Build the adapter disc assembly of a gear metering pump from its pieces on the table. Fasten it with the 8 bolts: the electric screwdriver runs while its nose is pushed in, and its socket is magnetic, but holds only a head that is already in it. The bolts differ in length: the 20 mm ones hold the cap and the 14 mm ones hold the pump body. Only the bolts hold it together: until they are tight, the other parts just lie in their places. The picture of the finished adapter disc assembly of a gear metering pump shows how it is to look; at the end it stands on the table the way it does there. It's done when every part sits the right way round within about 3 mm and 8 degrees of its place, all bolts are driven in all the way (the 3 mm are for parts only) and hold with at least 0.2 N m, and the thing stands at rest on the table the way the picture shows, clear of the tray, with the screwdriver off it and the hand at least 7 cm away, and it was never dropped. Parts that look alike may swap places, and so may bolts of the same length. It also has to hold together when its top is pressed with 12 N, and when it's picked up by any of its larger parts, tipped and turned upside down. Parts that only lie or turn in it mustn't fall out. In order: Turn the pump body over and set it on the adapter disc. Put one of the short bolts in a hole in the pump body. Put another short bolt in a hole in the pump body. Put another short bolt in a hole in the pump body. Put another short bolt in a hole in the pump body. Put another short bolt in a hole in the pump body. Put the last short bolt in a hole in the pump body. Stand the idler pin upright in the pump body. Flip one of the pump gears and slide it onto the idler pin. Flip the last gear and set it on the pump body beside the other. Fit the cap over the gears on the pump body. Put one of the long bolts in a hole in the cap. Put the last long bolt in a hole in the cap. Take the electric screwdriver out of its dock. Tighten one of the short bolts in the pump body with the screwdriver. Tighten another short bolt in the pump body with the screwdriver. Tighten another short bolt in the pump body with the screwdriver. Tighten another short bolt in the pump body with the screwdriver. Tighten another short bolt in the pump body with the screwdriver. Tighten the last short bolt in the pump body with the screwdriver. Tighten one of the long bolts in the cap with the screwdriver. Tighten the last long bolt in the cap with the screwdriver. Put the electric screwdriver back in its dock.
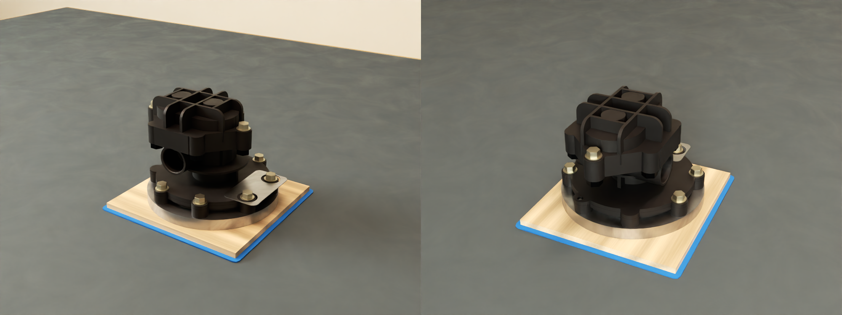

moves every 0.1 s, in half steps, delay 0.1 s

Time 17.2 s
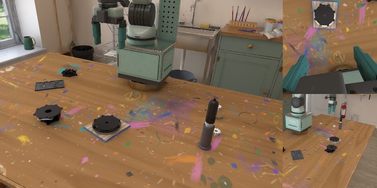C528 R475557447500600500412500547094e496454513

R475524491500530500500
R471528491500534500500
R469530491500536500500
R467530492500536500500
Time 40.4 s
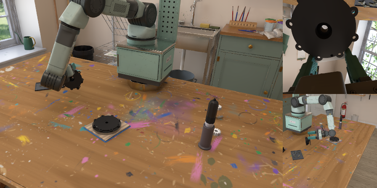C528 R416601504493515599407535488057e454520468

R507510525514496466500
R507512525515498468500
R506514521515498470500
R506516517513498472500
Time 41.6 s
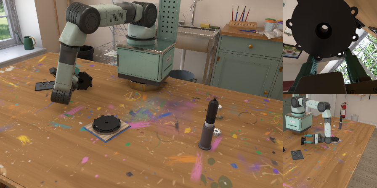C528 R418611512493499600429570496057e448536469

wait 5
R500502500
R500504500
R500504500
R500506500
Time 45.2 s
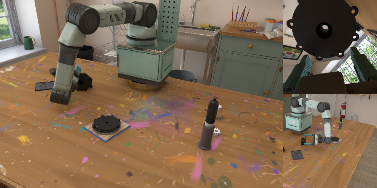C528 R418612512495501600429570496082e448536469

R496498504480518500500
R496498504478524498500
R498498502476526499500
R498498504474526499500
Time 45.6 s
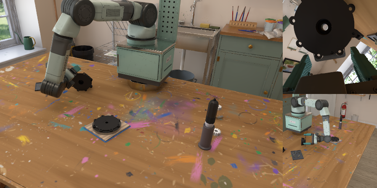C528 R418612513510517598429570495082e443530474

R498498504476524499500
R498500504476524499500
R498500504474526499500
R500500504474526499500
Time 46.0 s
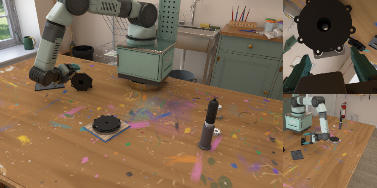C528 R417612514528535589429570495082e436522483

R502500502476524499500
R500500504476526499500
R501500506476526499500
R501500506474526499500
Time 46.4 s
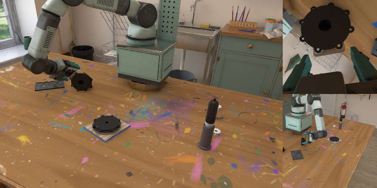C528 R418612514543548577429570496082e431515493

R500502504476524499500
R500502504476524499500
R502502504474524497500
R503502506474526497500
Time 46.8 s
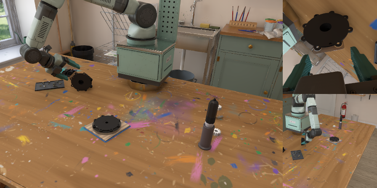C528 R418612516557562554429570496082e426510504

R502504504476526499500
R503504506476526499500
R505506506474526499500
R503506506474524499500
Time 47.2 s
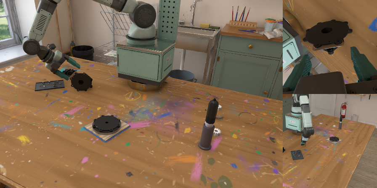C528 R418613516566568532429570496082e423506517

R504504504476524499500
R507504505476526499500
R507506505474526499500
R505506506474524499500
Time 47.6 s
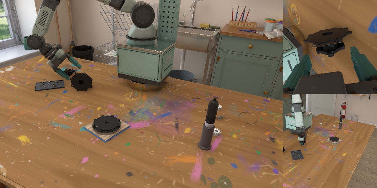C528 R420614518570571502429570496082e421504531

R505506508474526499500
R505506508476526499500
R507506505476526499500
R507506505476526499500
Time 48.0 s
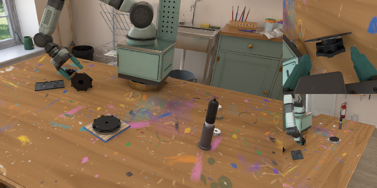C528 R421615519569568475429570496082e420505546

R507506507474526499500
R507506507474524499500
R507508507474526499500
R509510507474526499500
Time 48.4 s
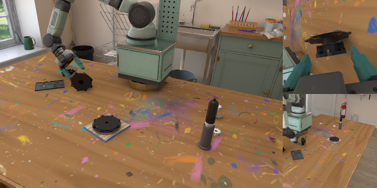C528 R422617521562560450429570496082e421509562

R509510507474526499500
R509510509476526499500
R509510507478522498500
R509508505480518498500
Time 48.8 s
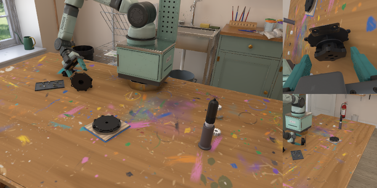C528 R424619522551548429429570497082e425516578

R507504505486514498500
R505502506490508499500
hold
hold
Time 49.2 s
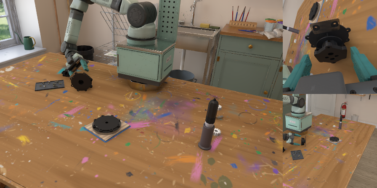C528 R425620523545540420429570496082e428522587

R500500500500502498500
hold
R500500500500500500500
hold
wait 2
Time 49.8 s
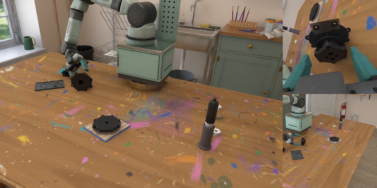C528 R425620523545540420429571496082e428522588

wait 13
R502502498
R504504496
R505506489
R508508481502498500500
R512510479
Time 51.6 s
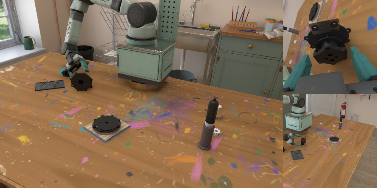C528 R426621522545540420429571496082e427523587

R512510481
R508508485
R505506489
R503504494
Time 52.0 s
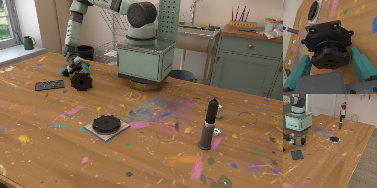C528 R428623518545540420430571496082e426524586

hold
hold
R500500500500500500460
R500500500500500500460
R500500500500500500460
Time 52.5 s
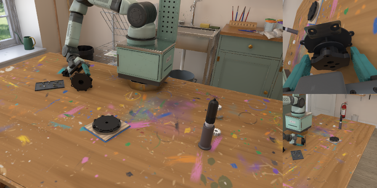C528 R429623517545540420430571496082e426525586

hold
R500500500500500500490
R500500500500500500490
R500500500500500500490
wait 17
R500498500
R500494500
R500488498
